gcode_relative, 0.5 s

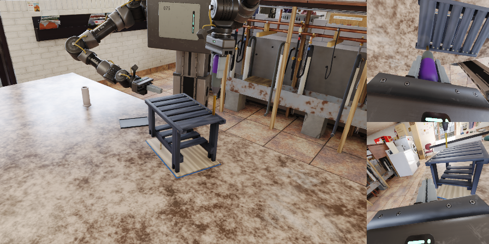R 367 1 184, 17 98 -10, 99 -17 -1, 2. L 561 310 359, 3 -2 -100, -71 -70 -1, 33. Base. Camera 1478 517 624, -85 -30 -44, -35 94 3

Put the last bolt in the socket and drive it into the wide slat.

T1 G91 G1 X0.6 Y1.0 Z0.2 A0.2 B-0.2 C0.1 S0.0
T2 G91 G1 X-0.2 Y-0.1 Z1.7 A0.0 B0.0 C0.0 S0.0
